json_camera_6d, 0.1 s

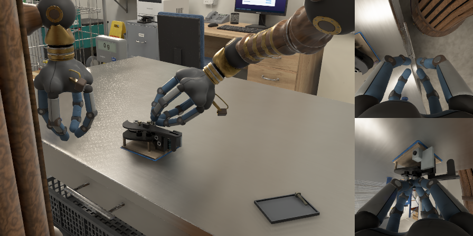R -51 -2 1066, -77 61 21, -39 -18 -90, 8, tips 0 -8 179, 11 2 179, 1 19 178, -17 -1 178. L -267 29 937, -1 93 37, -18 36 -91, 29, tips 0 24 179, 24 0 179, 0 -24 179, -23 1 179. Base. Camera 488, 1 -93 -37
{"right": {"position": [-0.051, -0.002, 1.066], "rotation": [0.514, 0.773, -0.373, -0.385, -0.180, -0.905], "gripper": 0.008, "thumb": [0.000, -0.008, 0.179], "index": [0.011, 0.002, 0.179], "middle": [0.001, 0.019, 0.178], "ring": [-0.017, -0.001, 0.178]}, "left": {"position": [-0.267, 0.029, 0.937], "rotation": [0.984, 0.077, -0.161, -0.178, 0.365, -0.914], "gripper": 0.029, "thumb": [0.000, 0.024, 0.179], "index": [0.024, 0.000, 0.179], "middle": [0.000, -0.024, 0.179], "ring": [-0.023, 0.001, 0.179]}, "base": [0.000, 0.000, 0.000]}

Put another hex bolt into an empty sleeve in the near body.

{"right": {"position": [-0.051, 0.000, 1.067], "rotation": [0.514, 0.773, -0.373, -0.385, -0.180, -0.905], "gripper": 0.000, "thumb": [0.000, -0.006, 0.177], "index": [0.007, 0.000, 0.177], "middle": [0.000, 0.017, 0.177], "ring": [-0.014, 0.000, 0.177]}, "left": {"position": [-0.268, 0.029, 0.937], "rotation": [0.984, 0.077, -0.161, -0.178, 0.365, -0.914], "gripper": 0.028, "thumb": [0.000, 0.024, 0.179], "index": [0.024, 0.000, 0.179], "middle": [0.000, -0.024, 0.179], "ring": [-0.024, 0.000, 0.179]}, "base": [0.000, 0.000, 0.000]}
